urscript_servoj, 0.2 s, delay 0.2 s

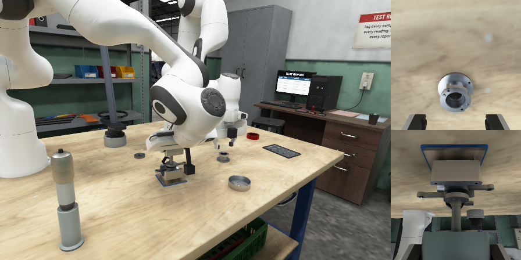R joints 4 40 32 103 15 77 41, 449 11 125, -74 17 -65, -23 -97 0, 63. L joints 7 8 3 161 -4 11 5, 421 288 68, 0 0 -100, 17 99 1, 62. Camera 1004 -402 389, -71 64 -28, 66 75 5
servoj([0.0705, 0.7005, 0.5650, 1.8037, 0.2698, 1.3372, 0.7216]) # right
rq_move(55) # right
servoj([0.1269, 0.1366, 0.0553, 2.8101, -0.0667, 0.1935, 0.0806]) # left
rq_move(57) # left

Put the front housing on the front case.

servoj([0.0753, 0.7168, 0.5583, 1.8053, 0.2649, 1.3210, 0.7156]) # right
rq_move(87) # right
